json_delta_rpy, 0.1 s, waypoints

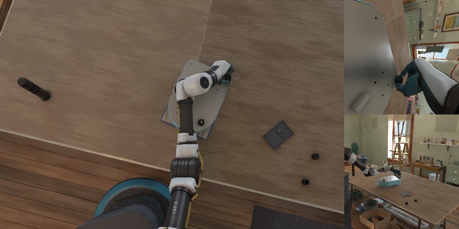R 549 -607 105, -32 -58 -75, 86 -50 2, 8, tips 15 30 124, 16 61 125, 7 45 64, -11 43 57, -21 42 52. Base. Camera 251 -275 1259, 18 -6 -98, -29 -96 0

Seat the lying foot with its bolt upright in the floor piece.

{"arm": {"position": {"x": -0.1, "y": 0.7, "z": -1.4}, "rotation": {"roll": 1.8, "pitch": -1.2, "yaw": 0.0}, "grip": 0.00, "thumb": {"thumb_x": 0.6, "thumb_y": 6.4, "thumb_z": -0.9}, "index": {"index_x": 0.9, "index_y": -5.4, "index_z": -1.7}, "middle": {"middle_x": 0.0, "middle_y": 0.0, "middle_z": 0.1}, "ring": {"ring_x": 0.9, "ring_y": 0.2, "ring_z": -0.3}, "little": {"little_x": -0.4, "little_y": 0.2, "little_z": -0.2}}, "base": {"forward": 0.2, "left": 0.8, "turn_left": 0.1}}
